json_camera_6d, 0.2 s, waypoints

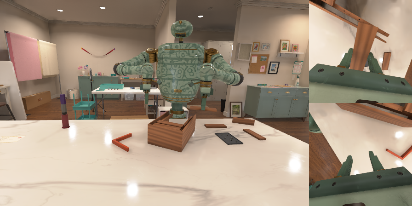R -53 -10 1051, -3 97 22, 0 22 -98, 48. L 287 24 920, -4 97 23, 23 -22 95, 43. Base. Camera 417, 2 -97 -23
{"right": {"position": [-0.053, -0.010, 1.051], "rotation": [0.999, 0.031, 0.012, 0.004, 0.221, -0.975], "gripper": 0.048}, "left": {"position": [0.287, 0.024, 0.920], "rotation": [-0.972, -0.091, 0.217, 0.232, -0.216, 0.948], "gripper": 0.043}, "base": [0.000, 0.000, 0.000]}

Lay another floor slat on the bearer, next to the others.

{"right": {"position": [-0.057, -0.009, 1.051], "rotation": [1.000, 0.026, 0.010, 0.004, 0.221, -0.975], "gripper": 0.048}, "left": {"position": [0.283, 0.024, 0.920], "rotation": [-0.972, -0.084, 0.219, 0.233, -0.218, 0.948], "gripper": 0.033}, "base": [0.013, -0.045, -0.071]}
